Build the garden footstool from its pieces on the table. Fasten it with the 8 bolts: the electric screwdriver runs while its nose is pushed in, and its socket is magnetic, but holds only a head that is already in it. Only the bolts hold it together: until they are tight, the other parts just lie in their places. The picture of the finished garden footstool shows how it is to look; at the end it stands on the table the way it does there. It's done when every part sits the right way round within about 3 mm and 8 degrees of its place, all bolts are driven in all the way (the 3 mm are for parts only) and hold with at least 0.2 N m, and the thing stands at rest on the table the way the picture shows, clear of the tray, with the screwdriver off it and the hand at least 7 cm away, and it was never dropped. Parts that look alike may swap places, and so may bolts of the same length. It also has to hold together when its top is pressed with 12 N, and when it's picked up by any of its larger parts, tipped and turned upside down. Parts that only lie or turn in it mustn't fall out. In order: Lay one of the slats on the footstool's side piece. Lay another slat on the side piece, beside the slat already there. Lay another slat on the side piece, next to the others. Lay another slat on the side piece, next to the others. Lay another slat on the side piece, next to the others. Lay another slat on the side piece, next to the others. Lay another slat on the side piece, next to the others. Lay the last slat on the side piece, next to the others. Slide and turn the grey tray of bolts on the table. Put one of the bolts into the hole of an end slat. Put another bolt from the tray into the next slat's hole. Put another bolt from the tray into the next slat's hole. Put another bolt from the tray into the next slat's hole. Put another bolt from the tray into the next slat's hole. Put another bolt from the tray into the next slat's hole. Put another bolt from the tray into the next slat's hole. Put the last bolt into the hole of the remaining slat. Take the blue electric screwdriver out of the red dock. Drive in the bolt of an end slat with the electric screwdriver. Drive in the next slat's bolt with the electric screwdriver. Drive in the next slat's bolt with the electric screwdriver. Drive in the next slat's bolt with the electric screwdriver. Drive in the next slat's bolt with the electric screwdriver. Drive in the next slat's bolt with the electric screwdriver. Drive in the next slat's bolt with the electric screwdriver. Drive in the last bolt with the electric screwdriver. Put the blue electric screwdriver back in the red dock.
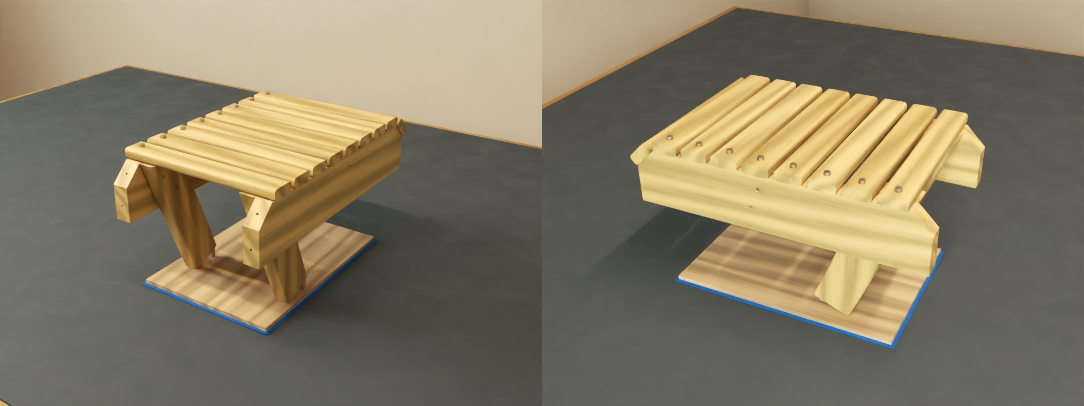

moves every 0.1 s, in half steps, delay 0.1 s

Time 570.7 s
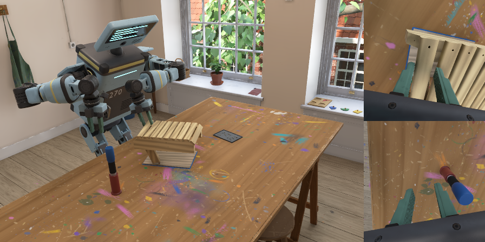C523 R400647574500600500597500475035e325605588 L448671641525597494594474476034e488616699

L506500499
L504500499500500500504
L504500499
L504500499
L502500498500500500497
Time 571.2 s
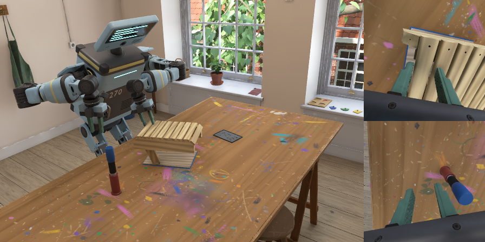C523 R400647574500600500597500475035e325605588 L449671640525597494594474476038e489616700

L502500500
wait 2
L500500500
L498498502
L495496503
L495494503
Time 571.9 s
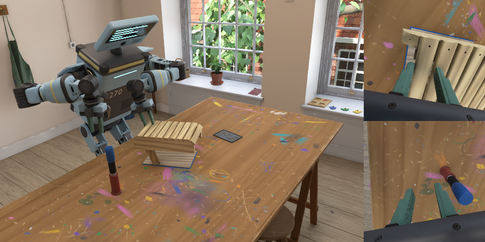C523 R400647574500600500597500475035e325605588 L449670641525597494594474476035e489615700

L496494501
hold
hold
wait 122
L502496500
L502490500
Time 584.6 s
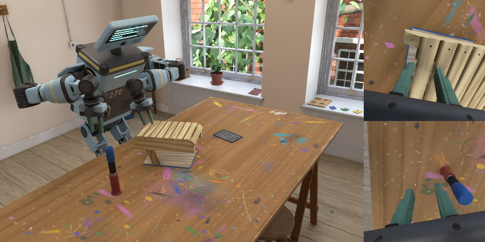C523 R400647574500600500597500475035e325605588 L448669641525597494594474476035e489615700

L504480501500498500500
L507470504500494502503
L521460508499486504500e515472515
L538456516499480504507e525454527
L556464524499476506500
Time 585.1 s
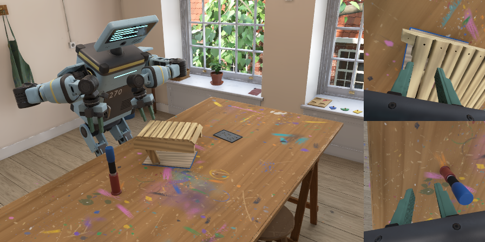C523 R400647574500600500597500475035e325605588 L452661642524597495596476483045e492608703

L570474528498474508510e545482550
L583486531498474508500
L595494535499476506509
L594504537499480506500
L594510537499480506507
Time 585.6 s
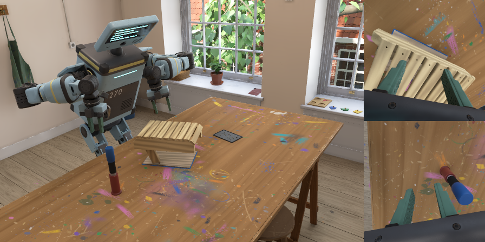C523 R400647574500600500597500475035e325606588 L474657651518598499598482506064e506607720

L593516535499480504500
L593520533499482504508
L593522535499484504500
L594526537499484504507
L595528535499482504500
